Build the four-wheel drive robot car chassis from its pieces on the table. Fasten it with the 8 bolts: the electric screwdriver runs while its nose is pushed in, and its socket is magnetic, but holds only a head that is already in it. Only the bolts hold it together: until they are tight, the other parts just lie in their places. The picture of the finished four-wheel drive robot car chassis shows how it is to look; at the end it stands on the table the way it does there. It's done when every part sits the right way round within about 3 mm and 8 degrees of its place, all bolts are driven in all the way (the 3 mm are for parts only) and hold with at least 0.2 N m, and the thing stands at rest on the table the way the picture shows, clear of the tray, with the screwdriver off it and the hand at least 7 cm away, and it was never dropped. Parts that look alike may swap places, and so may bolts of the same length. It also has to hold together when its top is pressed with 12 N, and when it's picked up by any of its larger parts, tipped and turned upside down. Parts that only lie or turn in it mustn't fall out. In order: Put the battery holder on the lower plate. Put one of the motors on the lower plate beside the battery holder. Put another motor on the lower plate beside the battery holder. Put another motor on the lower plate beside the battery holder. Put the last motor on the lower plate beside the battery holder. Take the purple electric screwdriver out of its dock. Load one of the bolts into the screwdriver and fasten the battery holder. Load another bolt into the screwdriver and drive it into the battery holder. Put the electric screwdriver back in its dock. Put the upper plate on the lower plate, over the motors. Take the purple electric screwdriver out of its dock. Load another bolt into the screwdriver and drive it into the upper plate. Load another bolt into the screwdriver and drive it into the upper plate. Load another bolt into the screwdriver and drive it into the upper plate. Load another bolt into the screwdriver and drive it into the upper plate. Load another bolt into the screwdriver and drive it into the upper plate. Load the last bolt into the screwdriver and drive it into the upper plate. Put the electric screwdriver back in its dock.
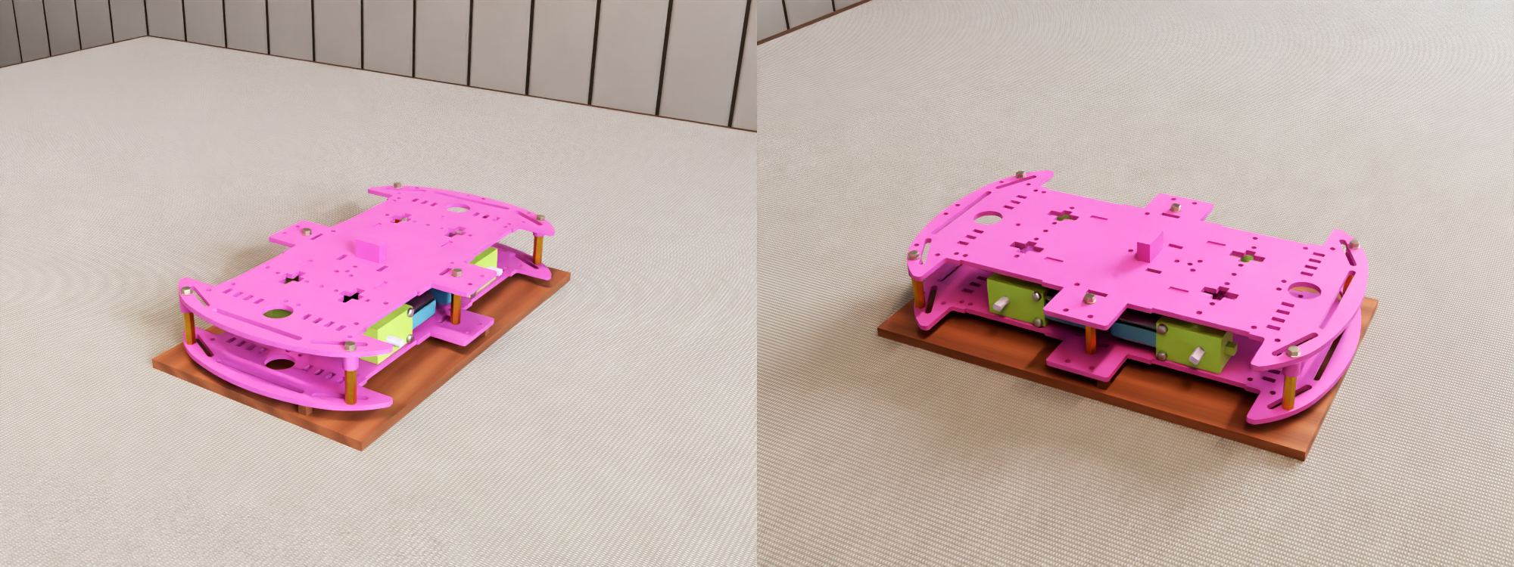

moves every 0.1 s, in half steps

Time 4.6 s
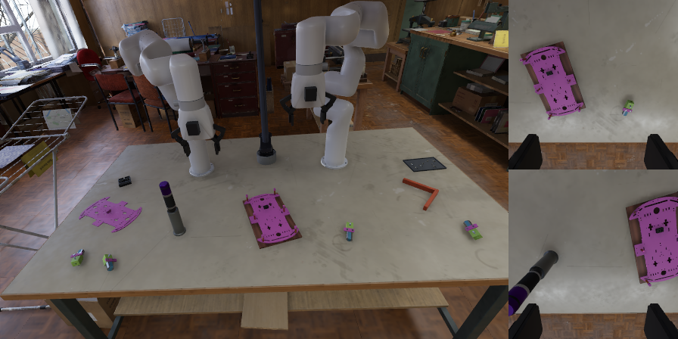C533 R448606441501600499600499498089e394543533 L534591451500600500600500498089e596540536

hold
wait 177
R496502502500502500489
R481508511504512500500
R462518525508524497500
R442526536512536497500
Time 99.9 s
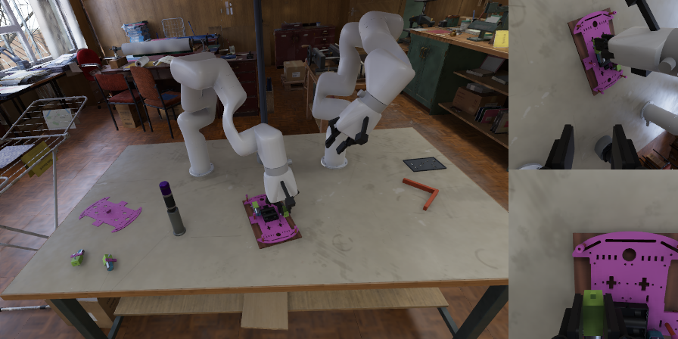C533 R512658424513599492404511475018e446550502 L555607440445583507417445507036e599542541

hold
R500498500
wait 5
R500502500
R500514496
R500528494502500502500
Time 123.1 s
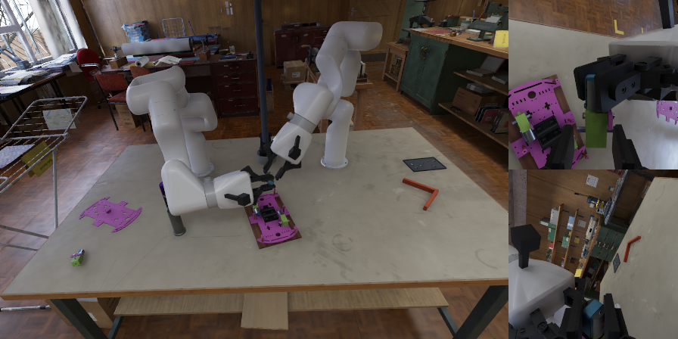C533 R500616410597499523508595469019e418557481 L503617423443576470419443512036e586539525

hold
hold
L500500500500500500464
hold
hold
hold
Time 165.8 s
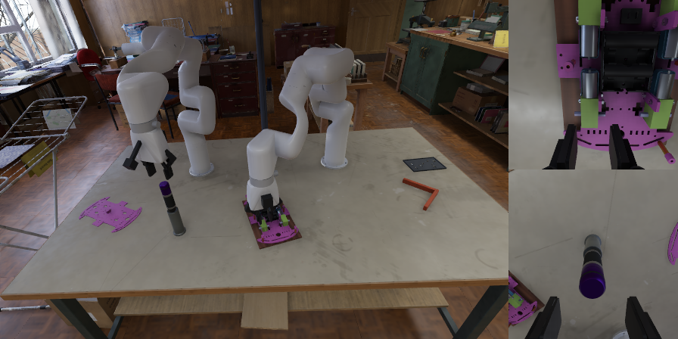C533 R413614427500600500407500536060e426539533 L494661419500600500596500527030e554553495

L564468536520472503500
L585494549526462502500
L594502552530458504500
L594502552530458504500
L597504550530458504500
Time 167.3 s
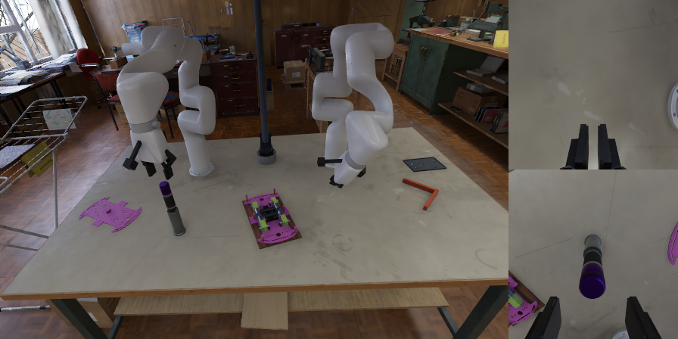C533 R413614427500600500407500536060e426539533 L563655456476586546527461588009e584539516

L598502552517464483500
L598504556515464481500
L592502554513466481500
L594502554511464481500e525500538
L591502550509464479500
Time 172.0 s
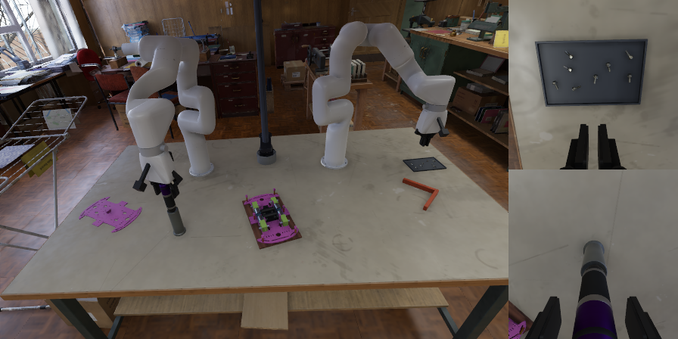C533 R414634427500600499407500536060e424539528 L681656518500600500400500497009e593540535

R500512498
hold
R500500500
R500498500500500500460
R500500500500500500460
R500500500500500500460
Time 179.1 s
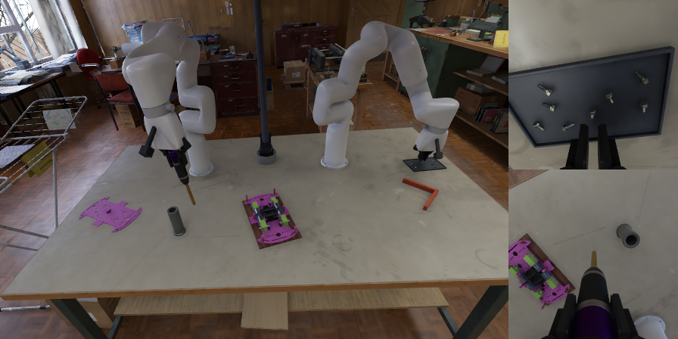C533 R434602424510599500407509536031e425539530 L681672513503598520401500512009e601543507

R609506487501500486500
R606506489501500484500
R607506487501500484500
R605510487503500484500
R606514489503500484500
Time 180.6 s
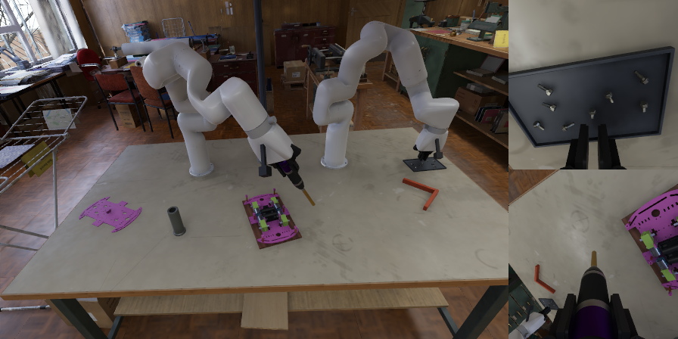C533 R517610414548588506418542538031e424547496 L681672513503598520401500512009e601543507

R546502495499500492500
R522500495
hold
hold
hold
hold
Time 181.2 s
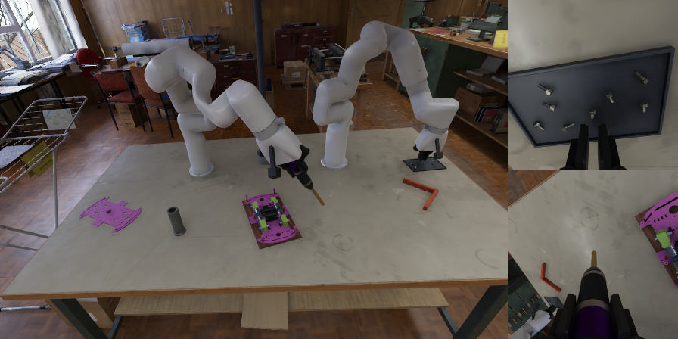C533 R522610414550586506419544538031e425549493 L681672513503598520401500512009e601543507

hold
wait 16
L500508498
L500514498
L500516498
L502510498
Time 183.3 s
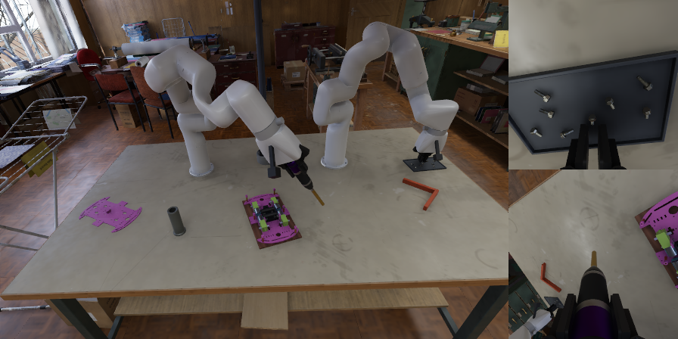C533 R522610414550586506419544538031e425549493 L681674512503598520401500512009e602544505

hold
L502504500
R500498500500500498500 L502504500
L500504500
hold
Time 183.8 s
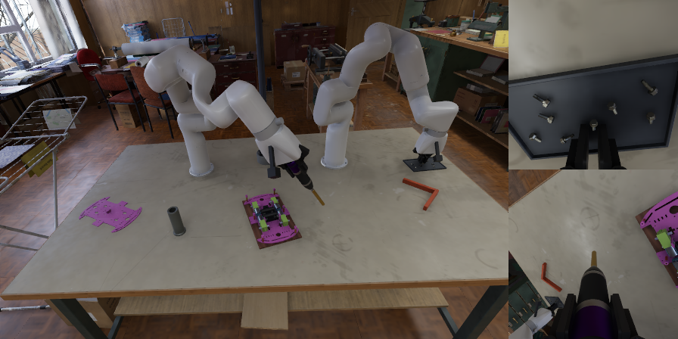C533 R522610414551586506419545538031e425549493 L681675512503598520401500512009e603545504

L500504500500500502495
hold
hold
hold
hold
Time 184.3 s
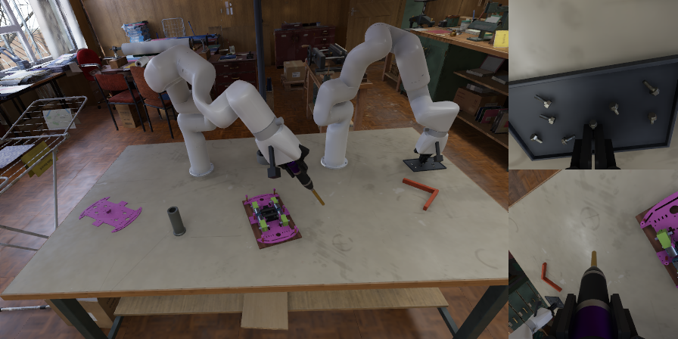C533 R522610414551586506419545538031e425549493 L681675512502598520401500512002e604545503

hold
L496502500
L496496500
L498488500
L502480498
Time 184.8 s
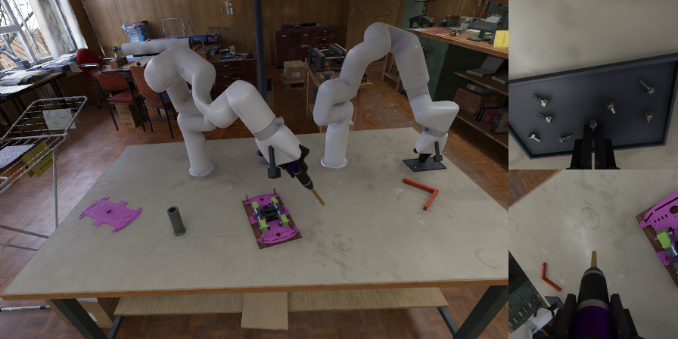C533 R522610414551586506419545538031e425549493 L681674512502598520401499512002e603545505

L502480498e486494507
L500488498
hold
hold
hold
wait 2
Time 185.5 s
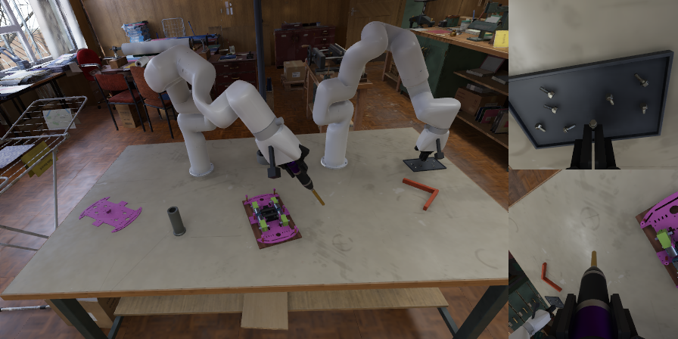C533 R522610414551586506419545538031e425549493 L681672512502598520401499512002e601544506

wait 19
L500498500
L496484496
L487468491498504504500
L462470472493510514500
L435484452489518523500
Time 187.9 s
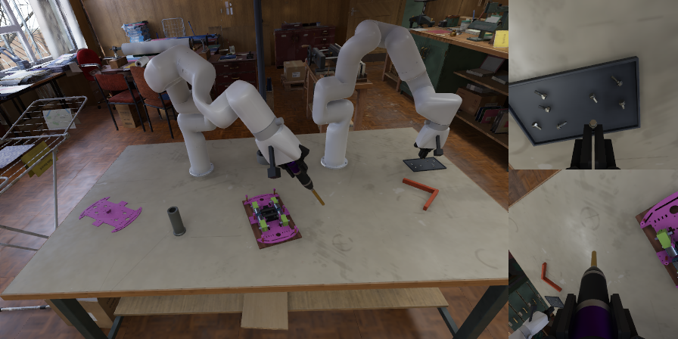C533 R522610414551586506419545538031e425549493 L675667507497599517402494518002e598541514

L418490437486522529500
L416488437486522531500
L414490435484522531500
L412494436484522529500
L412494436484522527500
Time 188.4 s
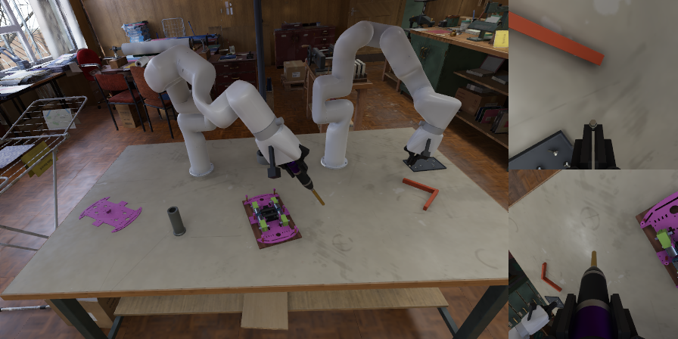C533 R522610414551586506419545538031e425549493 L653664491474596507412474539002e595540525

L412492436484522525500
L409490432482522525500
L412490436481520521500
L414490435481520519500
L414490437481520519500
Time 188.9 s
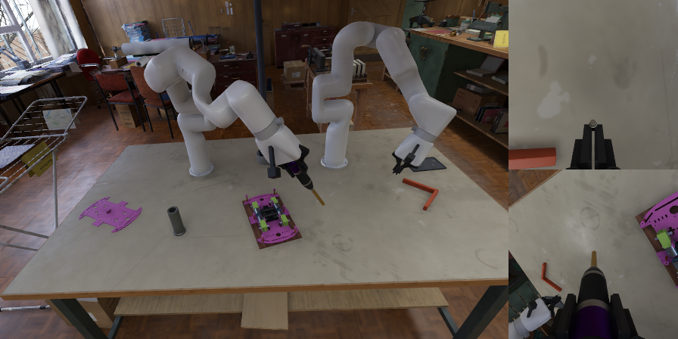C533 R522610414551586506419545538031e425549493 L632662475458591499426466558002e594539529

L416492433481520517500
L420492435481518513500
L418492433481520513500
L416492433481520511500
L416492435481520509500
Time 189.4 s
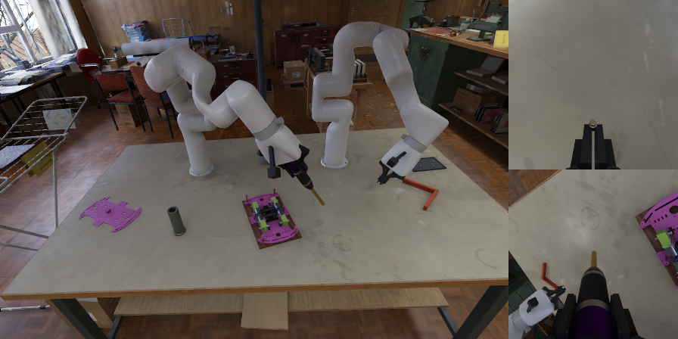C533 R522610414550586506419545538031e425549493 L607659456446584494445470578002e593539527

L416492437480518507500
L420490435480518507500
L422490435482520505500
L422490433482522501500
L420492435482520499500
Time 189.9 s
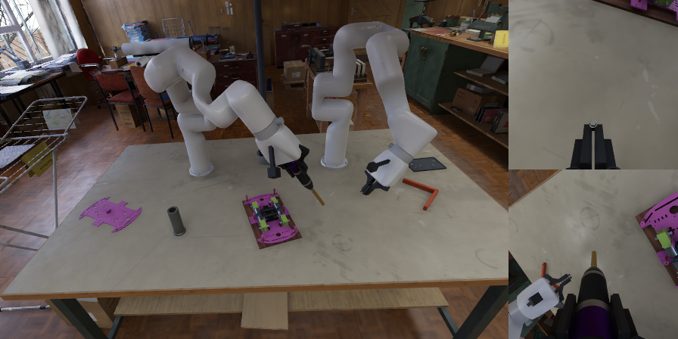C533 R522610414550586506419545538031e425549493 L586657439441580491462482591002e590539520

L418492435482520499500
L414492433482522497500
L418490435484522495500
L416488437484522495500
L420488447486516497500
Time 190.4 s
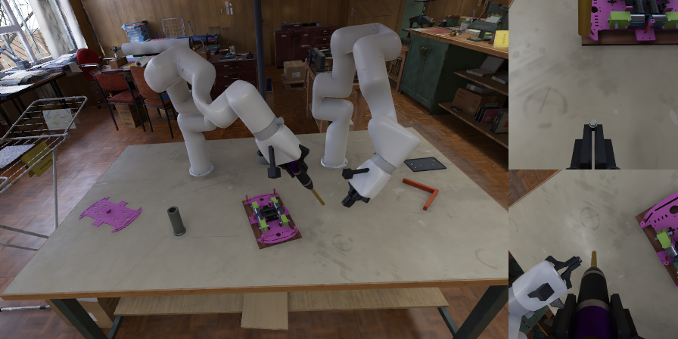C533 R522610414550586506419545538031e425549493 L566654424441581491479495598002e583540511

L421488459490512497500
L436492476
L451494487
L474498498
L488496499498500500500
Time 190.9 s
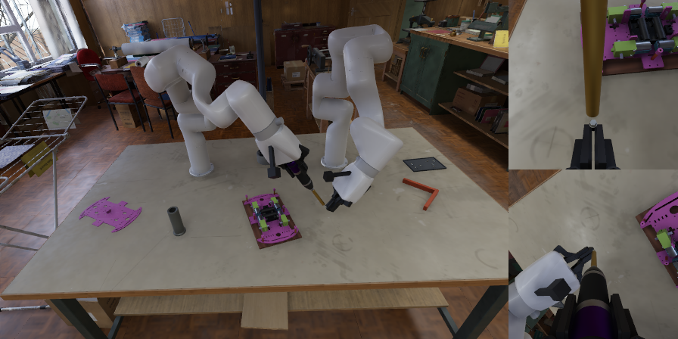C533 R522610414551586506419545538031e425549493 L551653418442581491484499599002e579541508

hold
hold
L502500500
hold
hold
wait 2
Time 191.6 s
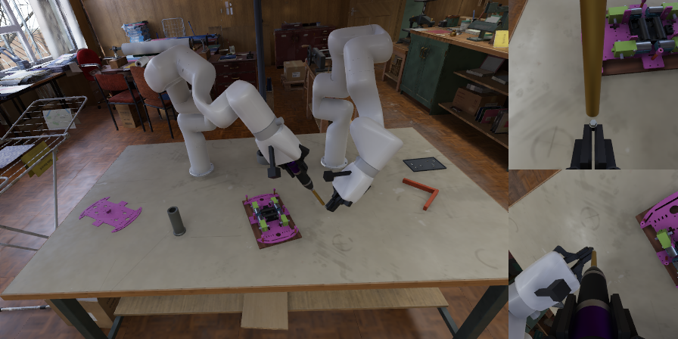C533 R522610414551586506419545538031e425549493 L551652418442581491484500599002e579541508

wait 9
L496494498
L492486497
L490482497498502502500
L492486499
L496490498
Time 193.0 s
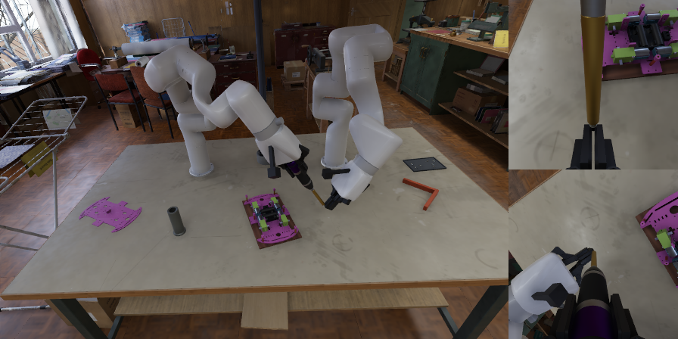C533 R522610414551586506419545538031e425549493 L549650417441581491485500599002e580541510

L496492498
hold
hold
hold
hold
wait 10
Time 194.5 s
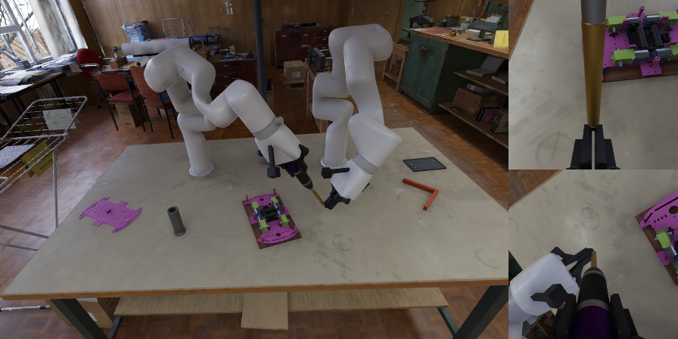C533 R521610414551586506419545538031e425549493 L549649417442581491485500599002e580540510

L502500498
L502502500
L502498500
R502500500506510502500 L500496500
R500500500518530503500
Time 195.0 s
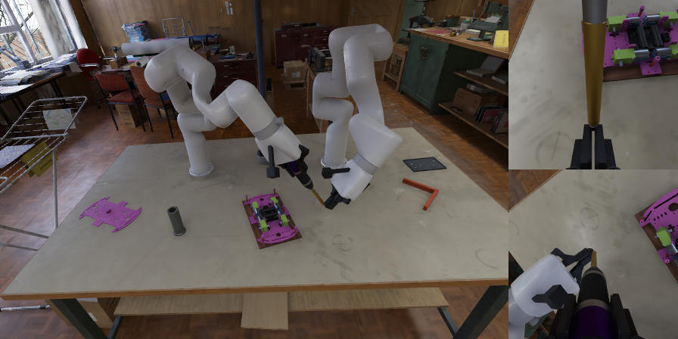C533 R522610414550586506420544541031e425549493 L549649417442581491485500599002e580540510

R500502500526546502500
R500502500530554504500
R502500500530552504500
R502500500530554504500 L500498502
R500502500532554504500
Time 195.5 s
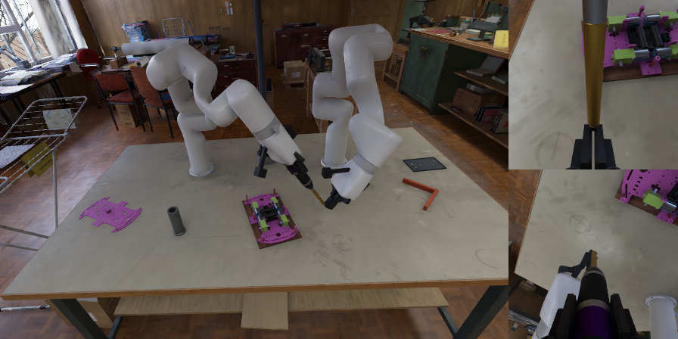C533 R522610414551586506452523585031e427548495 L549649417442581491485500599002e580540510

R500500500532554504500
R500500498530552504500
R502498500528550504500
R502500500520536503500
R502500500504510500500 L498496500
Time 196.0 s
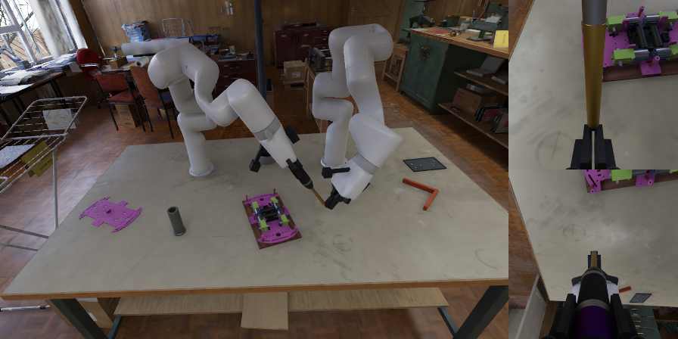C533 R522610414550586506489500599031e428548496 L549649417442581491485500599002e580540510

R500500500494490498500
R500500500490484499500 L496496500
R502500500492488499500
hold
hold
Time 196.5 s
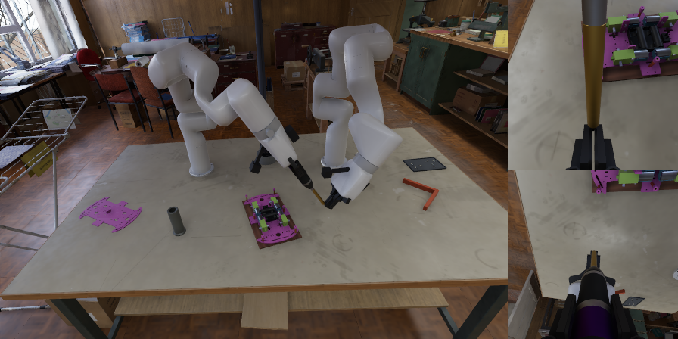C533 R522610414550586506480505598031e428548495 L549649417442581491485500599002e580540510

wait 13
R502502500498498500500 L500500500
R502502500490482499500
R502502500478462495500
R500500500470450494500
R502500500468446496500
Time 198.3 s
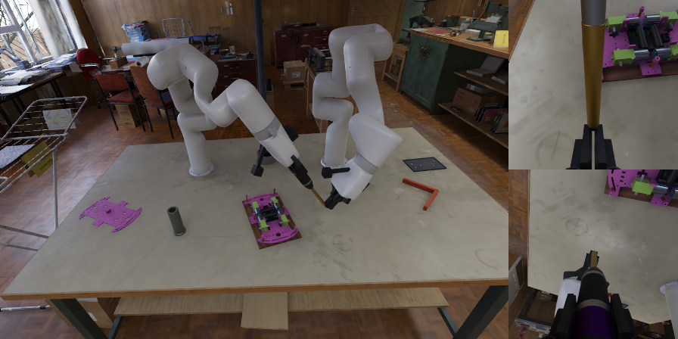C533 R522610413551586506463515592031e427548495 L549649417442581491485500599002e580540510

R502500500468446496500
R500500498470448496500e489504489
R498500498470448494500
R500500500468446496500
R502500500470448496500
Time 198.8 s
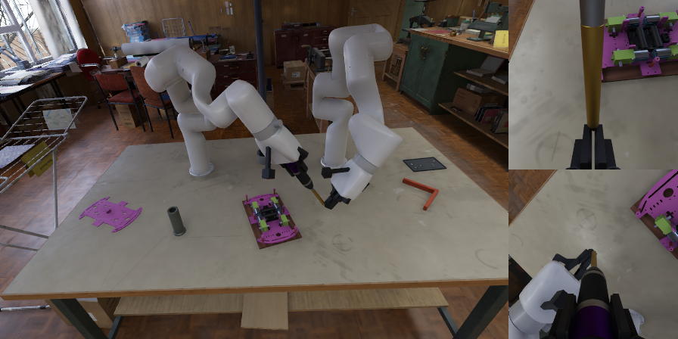C533 R522610414551586506424541550031e425549493 L549649417442581491485500599002e580540510

R500500500472454498500 L502500498
L502500498
R500498500500500500500
R500498500508514501500 L502498502
R500498500508516501500
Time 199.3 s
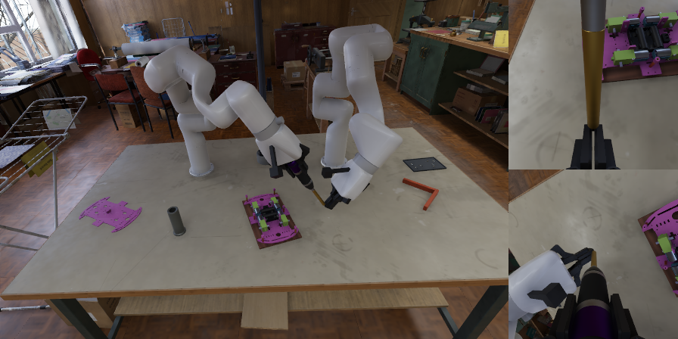C533 R522610414551586506418546534031e425549493 L549649417441581491485500599002e580540510

R500498500506510502500 L500500500
hold
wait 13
L500498500
hold
L500496500
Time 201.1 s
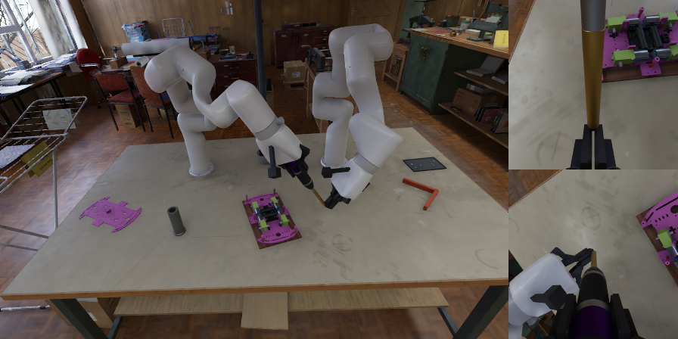C533 R522610414551586506419545538031e425549493 L549649417441581491485500599002e580540510

L498500500500500500507
hold
hold
L500498500
hold
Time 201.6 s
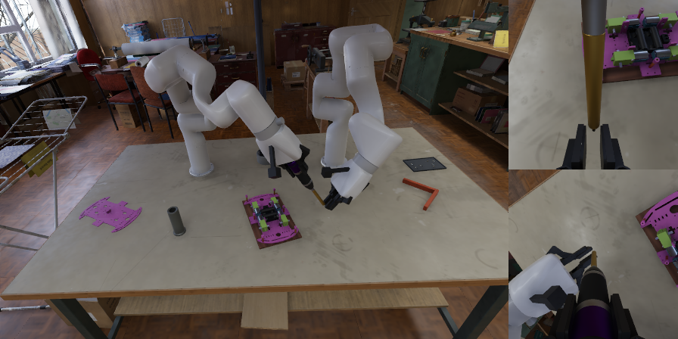C533 R522610414550586506419545538031e425549493 L548648417441581491485501599013e580540510

hold
R498496500 L502498500
R494488498 L508490499
R488478497 L514480501
R488472497 L516474503
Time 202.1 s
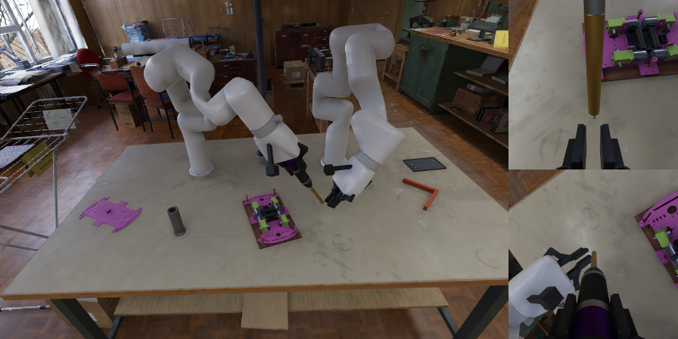C533 R520607413550586506419545538031e425549494 L550646417441580490485501599013e581540512

R490476499 L512478505
R494484500 L508488503
hold
hold
hold
hold
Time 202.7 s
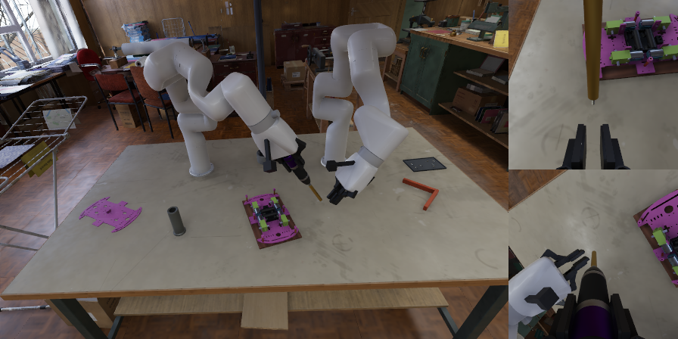C533 R519605413550586506419545538031e424548495 L552643418441580491485500599013e583540514

hold
hold
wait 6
R498500502500500502500 L496502498500502500487
R487504513499500508500 L480508497500508500500
R476508526497500516500 L460516495500516500500
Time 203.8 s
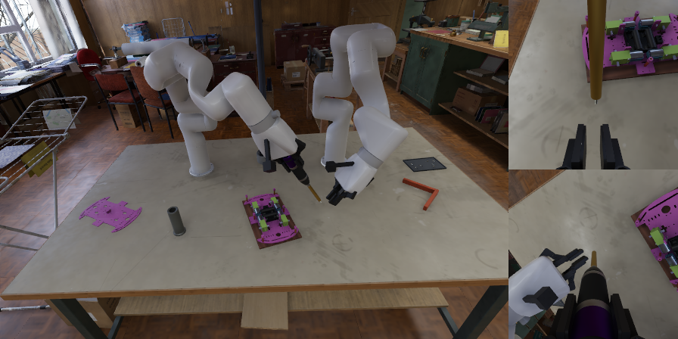C533 R519605414549587506419543538031e424547496 L551644417441581491486500599013e582540513

R467512540496500524500 L435526492500526500500
R459516549496500530500 L421532487500534500500e444520439
R455518553494500532500 L409536486500540500500
R451516553494500534500 L413532484500538500500
R452516557496500534500 L407536488500540500500
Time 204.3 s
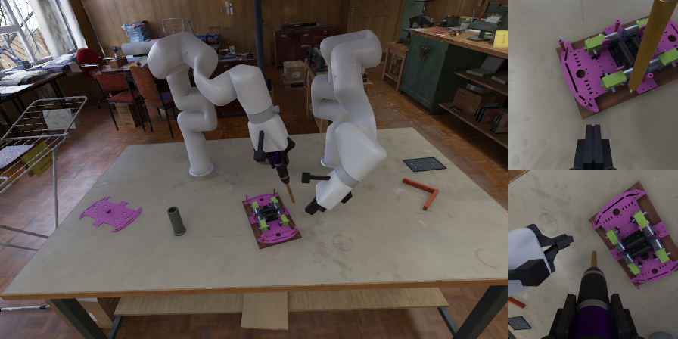C533 R508610427524597501410521537031e426542508 L530652414442581510517500598000e569546498

R457516555496500532500 L405536490500540502500
R463528544498500528500 L407534488500538502500
R470536534497498522500 L415536487500534500500
R481538519499500514500 L431546488500528500500
R495530508 L457554491500518500500
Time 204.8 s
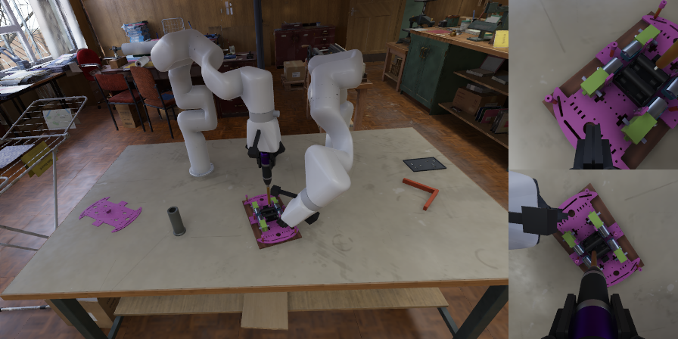C533 R499618437502600499407502537031e427541516 L507662412448580529549500587000e556558484

R498516502 L484548493498508500500
R500504500 L496534498
L502518500e492508497
hold
hold
